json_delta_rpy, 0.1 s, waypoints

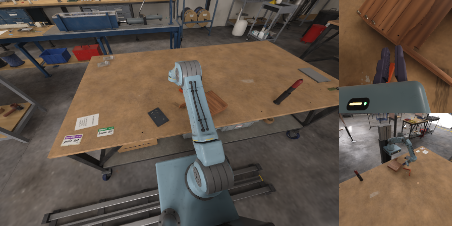R 617 -142 87, -38 -73 -56, -89 46 0, 11. Base. Camera 13 170 674, 60 -12 -79, -20 -98 0

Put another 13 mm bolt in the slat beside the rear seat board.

{"arm": {"position": {"x": -26.4, "y": 90.9, "z": -5.4}, "rotation": {"roll": 16.7, "pitch": -8.3, "yaw": 0.4}}, "base": {"forward": 0.0, "left": 0.1, "turn_left": 0.0}}
